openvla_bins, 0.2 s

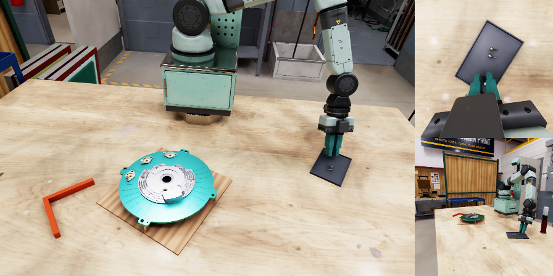R 417 46 883, 0 96 29, -99 3 -10, 13. Camera 600, 3 -78 -62

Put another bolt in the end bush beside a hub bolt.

128 130 129 128 128 128 36
